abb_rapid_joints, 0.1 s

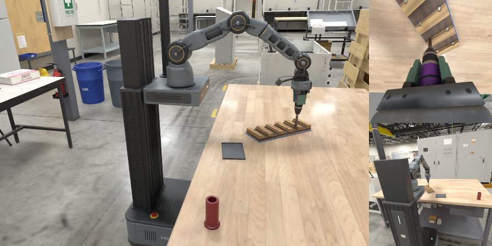R joints 0 58 69 1 50 -16, 645 4 164, 5 2 -100, -26 97 0, 36. Torso joints 584. Base. Camera 436 -1423 616, -23 90 -38, 97 24 -3
MoveAbsJ [-0.1,58.0,68.8,1.2,50.3,-15.8], vmax, fine, tool0;
g_MoveTo 35.8;
Set_torso [584.0];
Set_base [0.0,0.0,0.0];

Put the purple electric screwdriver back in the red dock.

MoveAbsJ [-0.1,55.5,69.9,1.2,51.3,-15.6], vmax, fine, tool0;
g_MoveTo 25.2;
Set_base [0.1,0.0,0.0];
